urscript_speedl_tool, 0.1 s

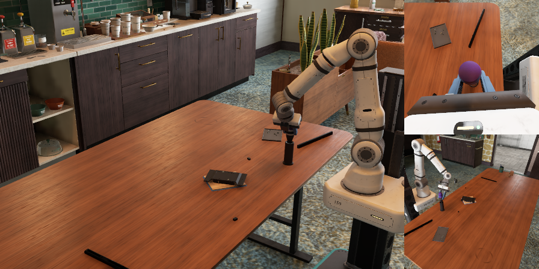R 381 773 1877, 29 78 55, 89 -1 -46, 37. Base. Camera 930, 0 39 92, 100 0 0

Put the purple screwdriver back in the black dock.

speedl(in_tool([-0.002, 0.000, 0.005, 0.00, 0.00, 0.00]), a=5)
rq_move(253)
set_base([0.000, 0.000, 0.00])
